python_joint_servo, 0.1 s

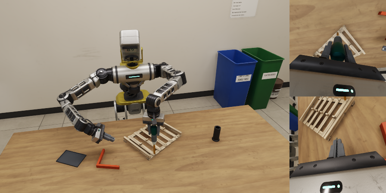R joints 56 60 -66 92 -58 64 -60, 449 -187 79, 0 77 -64, 97 -16 -19, 2. L joints 103 9 -103 57 -73 88 25, 551 53 174, 0 0 -100, -37 -93 0, 37. Torso joints 333. Base. Camera 1445 -112 931, -86 12 -50, 15 99 -4
right.servo_j([0.978, 1.049, -1.144, 1.612, -1.017, 1.123, -1.041])
right.gripper.move(0.002)
left.servo_j([1.793, 0.155, -1.798, 0.998, -1.279, 1.539, 0.435])
left.gripper.move(0.037)
torso.move(0.333)
base.move(0.000, 0.000, 0.000)

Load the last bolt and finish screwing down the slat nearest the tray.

right.servo_j([0.920, 0.972, -1.134, 1.629, -0.887, 1.000, -1.199])
right.gripper.move(0.000)
left.servo_j([1.794, 0.154, -1.797, 0.993, -1.276, 1.544, 0.432])
left.gripper.move(0.027)
torso.move(0.327)
